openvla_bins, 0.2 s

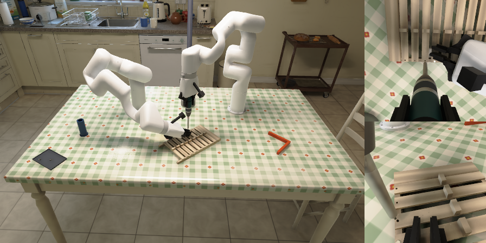R 22 62 1404, 77 20 60, 44 51 -74, 11. L 35 -107 1344, 0 82 57, -76 37 -53, 34. Camera 891, 1 -82 -57

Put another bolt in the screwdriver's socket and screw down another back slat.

128 128 128 128 128 128 32 128 131 130 128 129 127 1
